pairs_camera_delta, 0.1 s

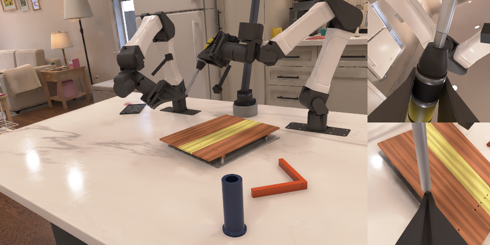R -6 -93 1095, 83 56 -6, 2 -14 -99, 2. L 68 -225 1101, -61 -29 74, -66 -34 -67, 32. Camera 411, -10 -94 -32

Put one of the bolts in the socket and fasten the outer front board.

R: position x=+0 y=+0 z=+1 rotation rx=+2.5 ry=+1.3 rz=+0.0 grip=-2 | L: position x=+0 y=+0 z=+0 rotation rx=+0.2 ry=-0.2 rz=-0.1 grip=-5
